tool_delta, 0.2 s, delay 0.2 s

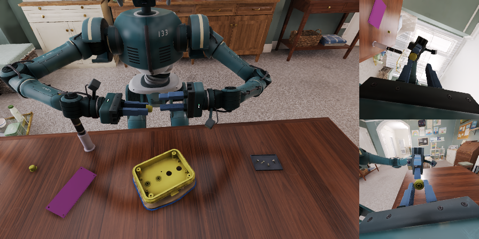R -111 382 459, 99 12 8, 9 -14 -99, 25. L -51 363 466, -100 1 -8, 0 -99 -10, 35. Base. Camera 1462, 0 68 73, 100 0 0

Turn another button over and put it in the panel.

R443507524509454489494 L501498422500500500500
